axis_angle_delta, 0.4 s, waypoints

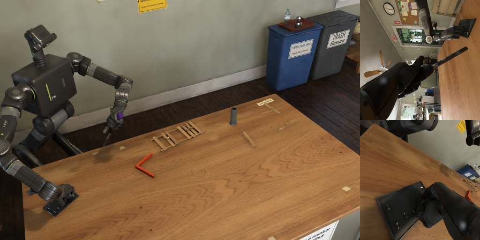R 422 -429 764, 0 0 -100, -40 92 0, 0, tips 17 40 107, 19 53 109, 6 43 74, -10 40 66, -21 39 59. L 580 -118 1022, 70 -44 -56, 28 89 -35, 0, tips 64 -97 79, 21 -31 76, 5 -27 65, -11 -26 61, -29 -45 74. Base. Camera 1436 -1076 2001, -38 71 -59, 90 44 -5

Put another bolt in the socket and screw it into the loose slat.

right position: 0.1 0.1 1.7; rotation: -0.70 -0.69 0.18 0.1; thumb: 0.1 0.5 -0.4; index: 0.2 -0.8 -0.5; middle: 0.0 0.0 -0.3; ring: 0.0 0.0 -0.3; little: 0.0 0.0 -0.3
left position: -0.1 0.1 0.1; rotation: 0.36 0.92 0.13 0.2; thumb: 0.0 0.1 0.1; index: 0.0 0.0 -0.3; middle: 0.0 -0.1 -0.3; ring: 0.0 -0.2 -0.2; little: 0.0 0.0 0.0
base: 0.0 0.0 0.0
